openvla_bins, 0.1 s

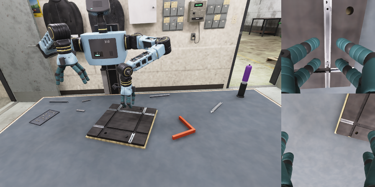R -332 -65 726, 5 89 46, 100 -4 -3, 112, tips 19 -66 131, 19 66 131, -19 66 131, -19 -66 131. L -71 64 900, 6 85 52, 28 -51 81, 23, tips 19 19 131, 19 -20 131, -19 -20 131, -19 20 131. Base. Camera 548, -5 -89 -46

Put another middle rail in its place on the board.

127 128 128 128 128 127 255 128 128 128 128 128 128 128 128 128 128 128 128 127 128 128 128 128 128 52 128 128 128 128 128 128 128 128 128 128 128 128 129 136 126
